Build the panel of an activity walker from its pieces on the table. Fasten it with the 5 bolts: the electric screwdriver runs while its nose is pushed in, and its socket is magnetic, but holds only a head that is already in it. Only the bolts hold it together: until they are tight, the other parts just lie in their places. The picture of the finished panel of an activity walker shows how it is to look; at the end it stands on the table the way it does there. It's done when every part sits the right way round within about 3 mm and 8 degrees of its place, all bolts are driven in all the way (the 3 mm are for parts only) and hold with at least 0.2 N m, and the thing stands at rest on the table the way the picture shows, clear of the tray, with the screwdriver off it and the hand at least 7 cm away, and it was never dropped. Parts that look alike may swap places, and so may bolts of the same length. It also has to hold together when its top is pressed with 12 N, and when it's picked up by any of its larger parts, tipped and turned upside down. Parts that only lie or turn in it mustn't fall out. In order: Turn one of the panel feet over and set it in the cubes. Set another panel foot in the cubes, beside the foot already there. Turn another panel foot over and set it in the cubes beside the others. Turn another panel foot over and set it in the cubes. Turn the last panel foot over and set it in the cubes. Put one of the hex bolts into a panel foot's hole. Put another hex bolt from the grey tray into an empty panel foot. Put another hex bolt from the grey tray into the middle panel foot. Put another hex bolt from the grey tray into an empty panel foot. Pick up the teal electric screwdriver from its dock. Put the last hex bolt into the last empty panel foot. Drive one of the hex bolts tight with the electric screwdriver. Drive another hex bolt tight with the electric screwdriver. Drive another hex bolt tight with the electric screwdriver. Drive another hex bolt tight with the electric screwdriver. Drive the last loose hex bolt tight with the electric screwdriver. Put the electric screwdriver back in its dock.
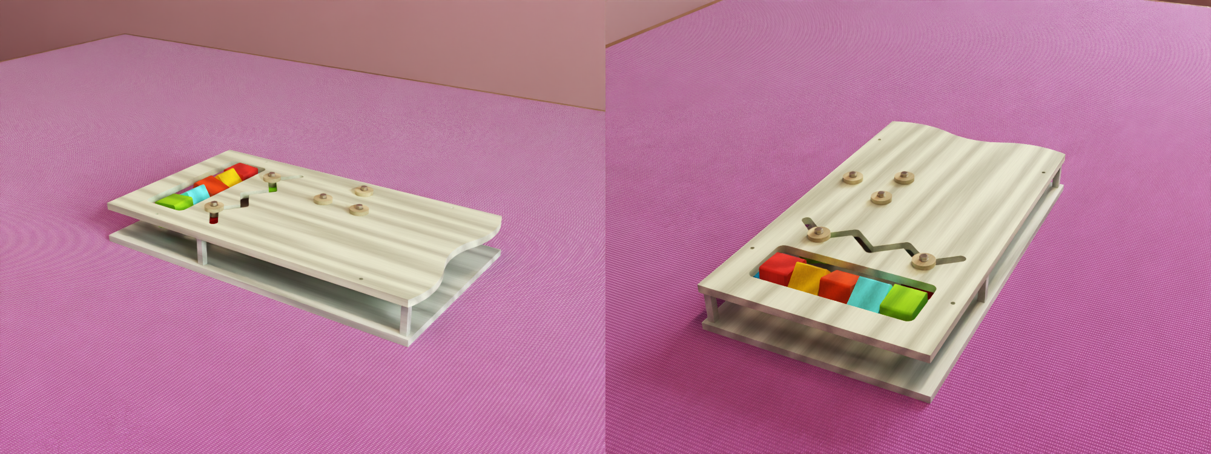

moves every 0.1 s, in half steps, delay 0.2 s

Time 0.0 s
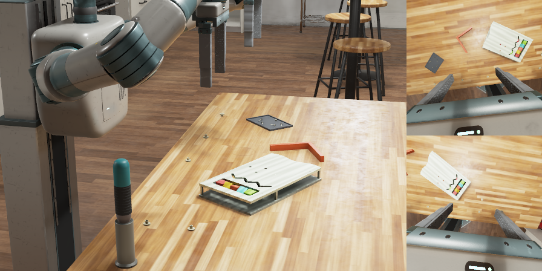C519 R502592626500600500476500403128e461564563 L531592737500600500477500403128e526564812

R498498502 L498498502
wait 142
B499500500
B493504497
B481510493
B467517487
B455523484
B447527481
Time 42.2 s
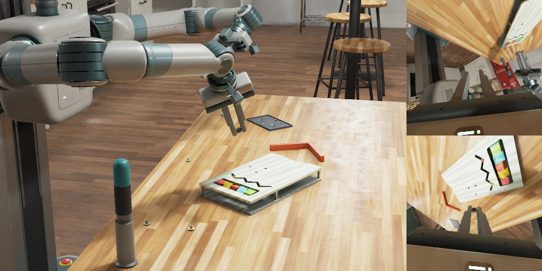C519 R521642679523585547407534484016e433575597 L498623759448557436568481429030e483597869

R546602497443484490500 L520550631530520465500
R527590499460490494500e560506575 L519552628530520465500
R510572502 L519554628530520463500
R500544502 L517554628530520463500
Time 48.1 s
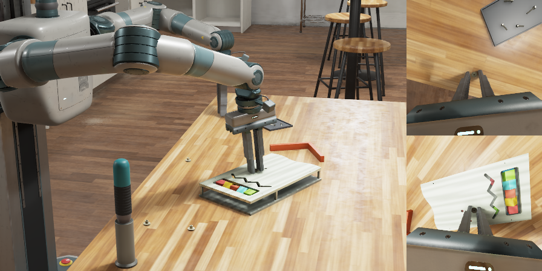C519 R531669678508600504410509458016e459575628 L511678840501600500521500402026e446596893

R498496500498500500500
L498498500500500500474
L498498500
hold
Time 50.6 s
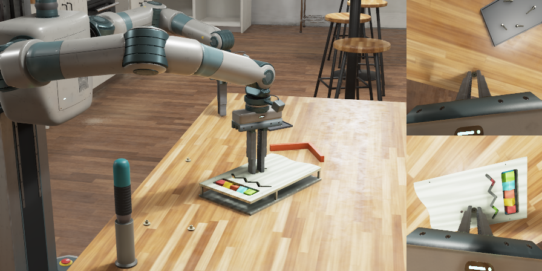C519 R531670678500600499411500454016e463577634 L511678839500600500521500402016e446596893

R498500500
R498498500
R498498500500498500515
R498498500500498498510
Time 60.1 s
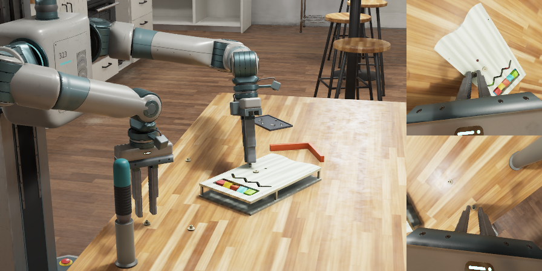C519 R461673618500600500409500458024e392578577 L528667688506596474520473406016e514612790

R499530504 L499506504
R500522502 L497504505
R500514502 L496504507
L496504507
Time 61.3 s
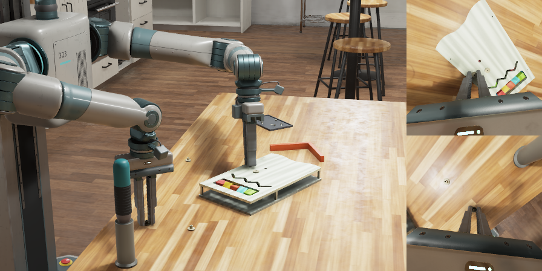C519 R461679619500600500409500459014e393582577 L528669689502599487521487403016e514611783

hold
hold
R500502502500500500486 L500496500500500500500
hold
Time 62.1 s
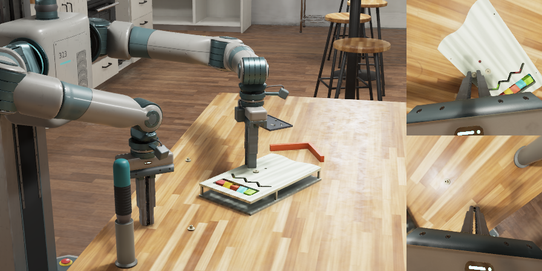C519 R461678619500600500409500459007e394582577 L528669689499600500521500402016e512607772

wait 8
L500500500
L500502500
L500506500498494500500
L500510500498488500500
L500510500498484500500
L500508500500482498500
L500504500
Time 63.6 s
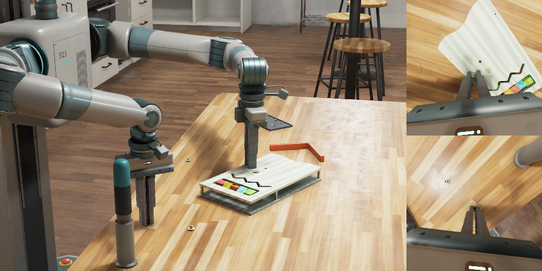C519 R461678619500600500409500459007e393582577 L528670689499600500524500403016e512608772

L500500500500492500500
L500498500
L500498500498498500514
L500498500498500500510
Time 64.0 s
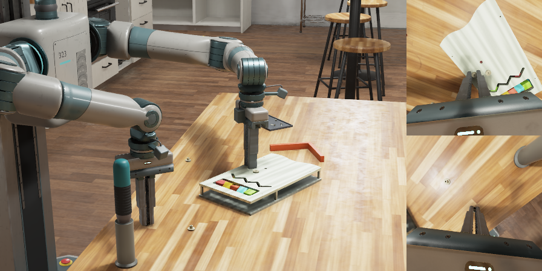C519 R461678619500600500409500459007e393582577 L528670689499600500531501405016e512608772

hold
hold
R498500502 L498496502
R498478502500500500500 L496476501
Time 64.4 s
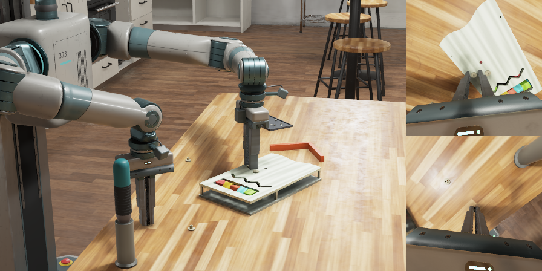C519 R461678619500600500409500459007e393582577 L528670688499600500531500405026e512608772

R497450504502502500500 L493450503497498504500
R500412510515506499500 L484418507487492516500
R500384518531514498500e450476494 L474400515474484529500
R503372533547520499500 L465394523463478543500
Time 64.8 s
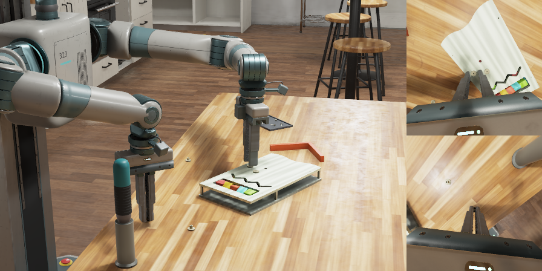C519 R461675619500600501409500459007e392581577 L527666688498600499532500405026e513606772

R508370551559524500500 L458396528455474550505
R515376568563526501500 L451400531452472554500
R518384581567528499500 L445406532452472554500
R524392593567528499500e480512496 L441408531452474556497
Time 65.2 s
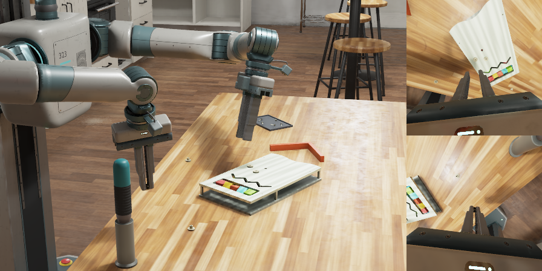C519 R462654624502596526405510471007e383578575 L522649691477595477545489411031e514605784

R525402599567528499500 L438410532452474556500
R526408605567528499500 L438410532452474556500
R525412607567530499500 L440410533452472556500
R525414609569530500500e485528495 L438410532452474556500
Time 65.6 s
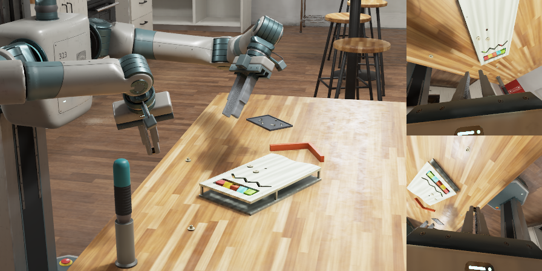C519 R466637639509580559402518492007e378580575 L512634696457575449562483423028e513613802

R524416611570530498500 L437410530452474556500
R524416613570530498500 L433412527452474556500
R524418613568530497500 L432414525452474556500
R528418616567528499500 L427414516454474554500
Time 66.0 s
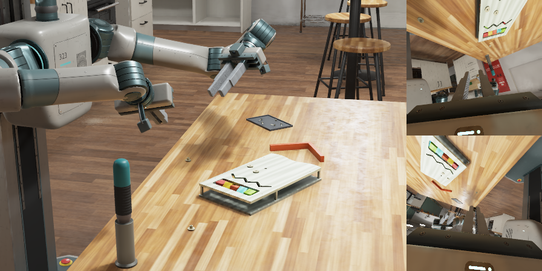C519 R470623657522553582403517515007e376584574 L503619701449543426578486438028e508626819

R531418617567528499500 L426416503457476550500e444574554
R535426617564526499500 L432432484468484538500
R536436615555524499500 L444456466479492522500
R534458603539518500500 L462478468
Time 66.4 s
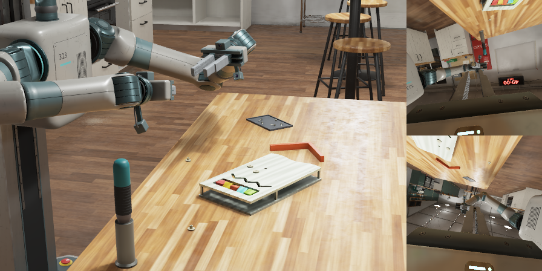C519 R475609676536520591407508535007e376590573 L491605703454509412588497453028e499638832

R530478586 L480492478
R519492557
R510496533
hold
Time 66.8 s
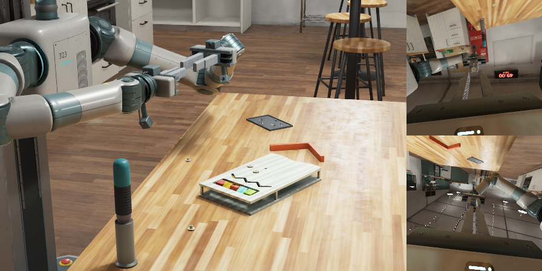C519 R482602691544500590410500544007e387599574 L485601698455500411589500455028e498642831

L496498501
hold
hold
hold
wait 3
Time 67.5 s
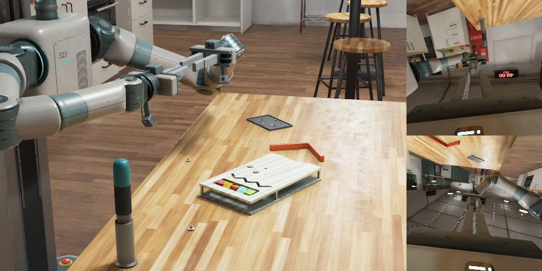C519 R482602694545500590410500545007e391600575 L485601698455500411589500455028e498642831

hold
L496500499
L491502492
L487504483500498500496
L484504476
L484502476
L488500481500500500506
L492498488
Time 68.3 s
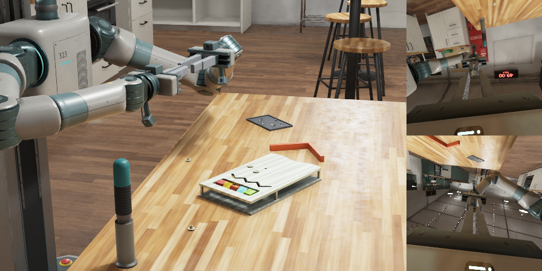C519 R482602694545500590410500545007e391600575 L484602696456500410590500456028e498642829

hold
hold
L498498500500500500476
hold
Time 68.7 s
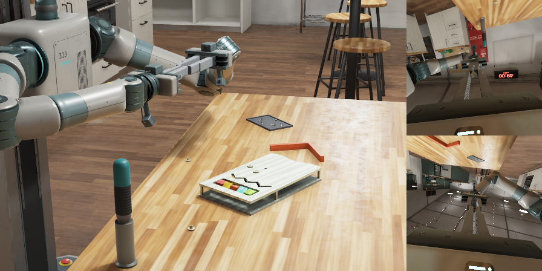C519 R482602694545500590410500545007e391600575 L482602694456500410590500456024e499642828

hold
hold
hold
hold
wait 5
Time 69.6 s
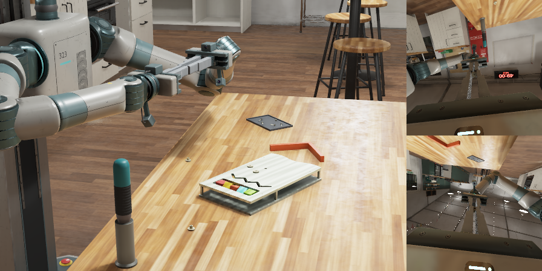C519 R482602693545500589411500545007e391600575 L482602693455500410590500455016e499642827

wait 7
R497498505500500500515
R497498505500500500509
hold
L496498499
R498500502 L498500502
R490500480 L512506513
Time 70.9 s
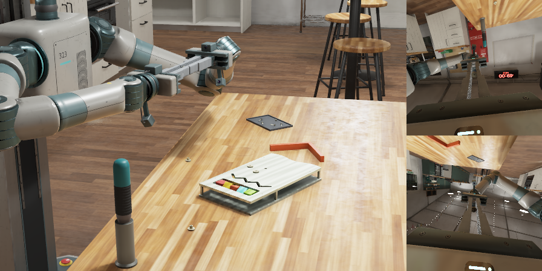C519 R482602694545500589411500545016e390600575 L482602693455500410590500455016e499642827

R481502453496498499500 L529516526501502496500
R477512420484492499500 L558534526509506484500
R478528398469486500500 L576552516519512465500
R487548385453478501500 L590566500528518451500
R496564381440474502508 L592574488536520442500
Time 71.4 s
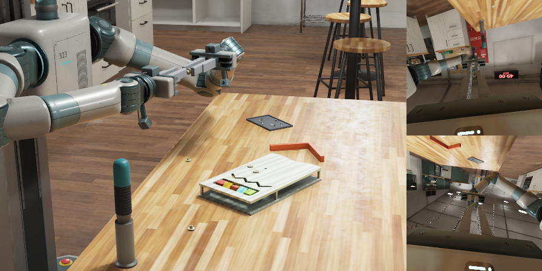C519 R480603688544502590410501544016e384599574 L487605696455502411589499455016e498643829

R503574382434472503500 L589578483539522439500
R509578385430472502500 L586580481539520437500
R512580388430472502500 L583578482538520434500
R516580391430472502500 L583578482538520434500
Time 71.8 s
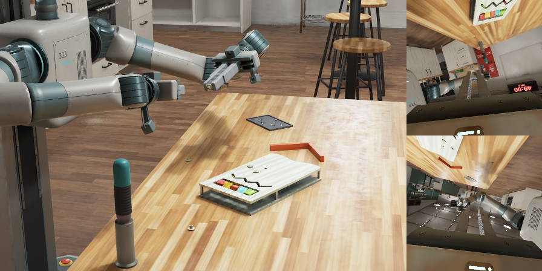C519 R479612669532528591405512530024e379590573 L502616695450531419580482443016e505633820

R518584391430472502500e565450519 L583578482538522434500
R518584391430472502500 L582580480540522435500e525424417
R518586391428470502500 L580580479538520434500
R518584391429470500500 L577580481538520434500
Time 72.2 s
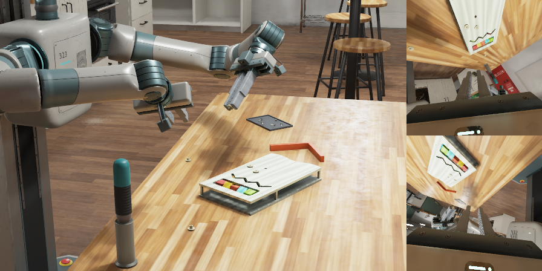C519 R481625650518560578402518508024e387583575 L515630691458563435563469429016e512621807

R518586393429470500500 L575586483538520434500
R519588396431472500500 L571594484537522436500
R520592400431472500500 L560602484532520441500
R521598408431472500500e570482528 L548604485529518449500
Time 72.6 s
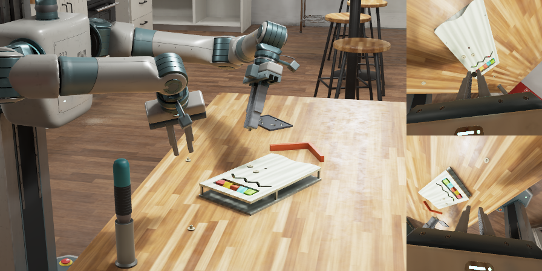C519 R484640632507586551403517485024e396577578 L529644688479587455541466415016e514610794

R515606426436472501500 L531592490518512463500
R509612445445476501500 L515574495
R505604466463484501500 L504548499
R503586484 L498524500500500498500
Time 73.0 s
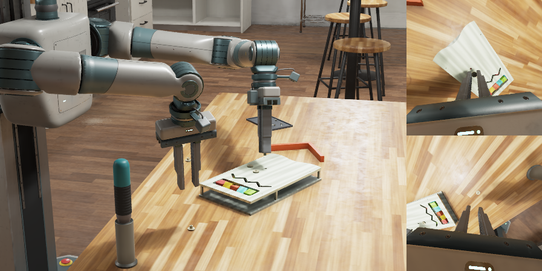C519 R487656616501599517406506465024e406574582 L538660685502596473522473406016e514609785

R501554496
hold
hold
hold
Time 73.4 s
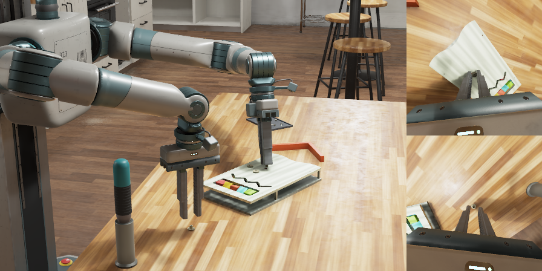C519 R488671611499600501409500459024e411578584 L538667684506596474520473406016e514612784

R500498502498500500500
R500498502
hold
hold
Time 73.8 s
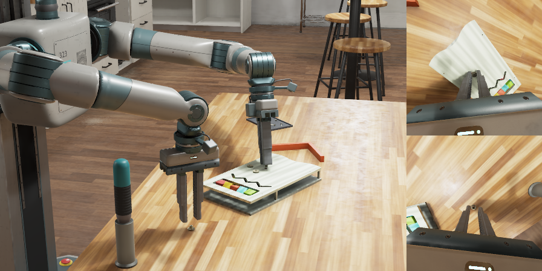C519 R488673611500600501409500459024e412578584 L538667684506596474520473406016e514612784

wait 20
R500500502
R499508504 L497502504
R501516506500498500490 L497504505
R501524506e513508505 L497506505
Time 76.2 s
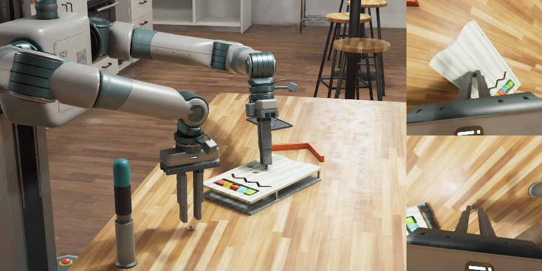C519 R488673611500600500409500459024e412578584 L538667684506596474520473406016e514612784

R501526504 L497506505
R499524504 L497506504
R500516502 L497504505
L497502505
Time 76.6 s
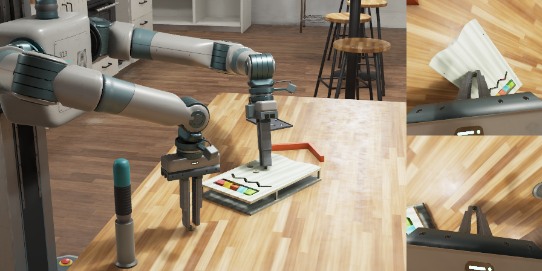C519 R488677612499600500409499458014e413579584 L538668685506596474520473406016e514613785

L496502507
L498502508504500501500
L499502506510500502500
L499502504521500506500
